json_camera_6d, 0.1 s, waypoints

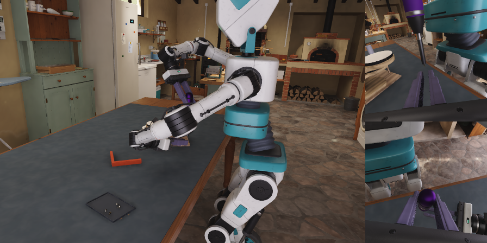R 33 -81 1193, 42 89 -15, -67 20 -72, 35. L 5 95 1234, 72 10 68, 65 25 -72, 13. Base. Camera 1311, 4 -96 -29
{"right": {"position": [0.033, -0.081, 1.193], "rotation": [0.613, -0.404, -0.679, -0.667, 0.198, -0.719], "gripper": 0.035}, "left": {"position": [0.005, 0.095, 1.234], "rotation": [0.238, -0.965, -0.115, 0.648, 0.246, -0.721], "gripper": 0.013}, "base": [0.000, 0.000, 0.000]}

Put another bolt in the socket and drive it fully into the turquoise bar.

{"right": {"position": [0.029, -0.096, 1.200], "rotation": [0.612, -0.403, -0.680, -0.665, 0.204, -0.719], "gripper": 0.025}, "left": {"position": [-0.003, 0.086, 1.233], "rotation": [0.239, -0.964, -0.118, 0.646, 0.249, -0.721], "gripper": 0.013}, "base": [0.000, 0.000, 0.000]}
